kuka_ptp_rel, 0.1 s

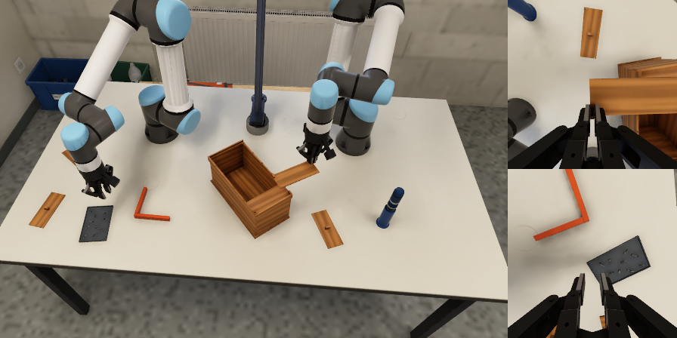R joints -30 -2 126 124 89 -99, 483 -505 128, 1 1 -100, 93 -36 1, 22. L joints 14 -18 120 102 91 43, 368 209 245, 0 1 -100, 49 -87 -1, 6. Camera 1195 72 1197, -62 -5 -78, -8 100 0

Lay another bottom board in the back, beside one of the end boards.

R: PTP_REL {A1 -2.39, A2 1.32, A3 -0.62, A4 0.69, A5 -0.01, A6 -3.35}
L: PTP_REL {A1 3.66, A2 1.35, A3 -0.65, A4 0.69, A5 0.07, A6 4.29}
L: GRIP(0.4)
